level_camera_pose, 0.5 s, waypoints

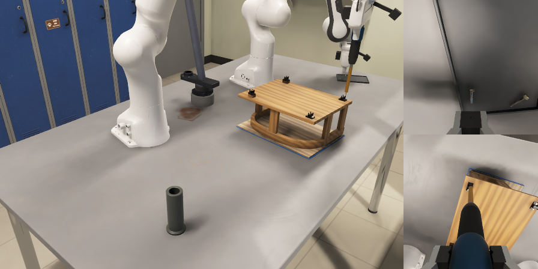R 490 261 1146, 2 100 -2, -50 0 -87, 34. L 726 577 1775, 0 100 0, -38 0 -92, 0. Camera 620, 0 47 88, 100 0 0
R622565537502600498450500413034 L681644694500600500462500408000

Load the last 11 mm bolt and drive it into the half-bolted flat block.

R623568537501600499450500413000 L684649693500600500462500408000
